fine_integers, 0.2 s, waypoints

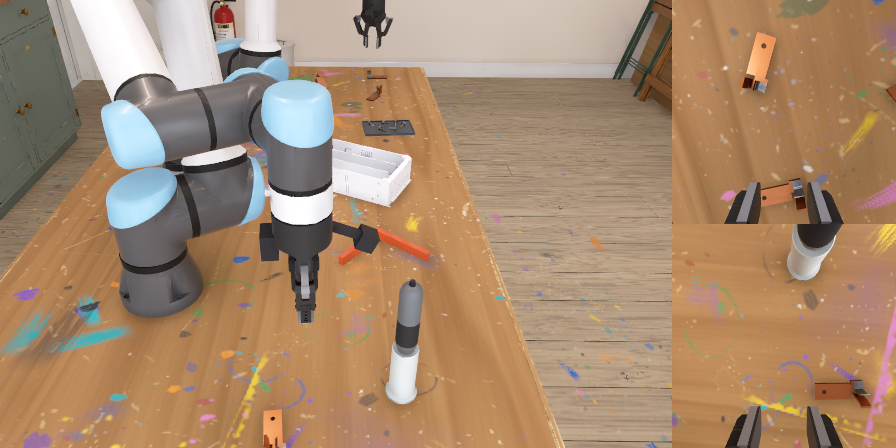R 347 -635 936, 0 1 -100, 10 -100 -1, 32. L 495 687 918, 0 -1 -100, -97 22 0, 33. Camera 396 -1185 1437, -1 83 -56, 100 1 0
34678,-63456,93629,-31238,-1529,51,3189,49547,68687,91839,19541,-24553,106,3255

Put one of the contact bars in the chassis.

32960,-67894,91706,-31308,-1725,193,3188,49290,73011,89613,20938,-23446,4,3256
